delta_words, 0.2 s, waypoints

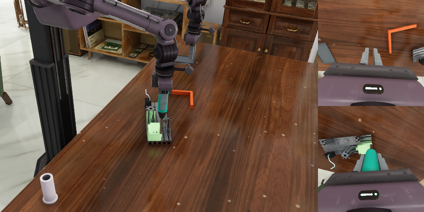R 43 674 1062, 0 100 -1, 9 -1 -100, 36. L 196 701 1563, 1 100 0, -36 0 -93, 12. Base. Camera 873, 2 54 84, 100 -4 0

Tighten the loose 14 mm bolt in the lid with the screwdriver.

R left 1 down 5 away 1 tipaway 0 close 10 L right 0 B500500500
